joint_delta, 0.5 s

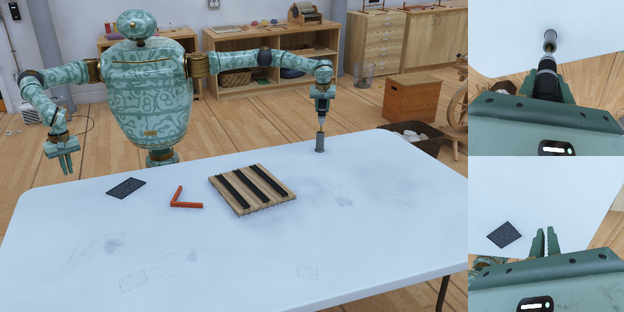R joints 107 31 -111 77 -106 92 -23, 574 -217 213, 1 -2 -100, 62 -79 2, 8. L joints 94 111 -96 59 -132 108 -100, 85 801 213, -25 7 -97, -25 -97 0, 37. Torso joints 325. Base. Camera 1844 425 893, -89 -2 -46, 0 100 -5

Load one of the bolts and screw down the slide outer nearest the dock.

R471512494727439427550501 L354539707605452668466490 T492 B500500500
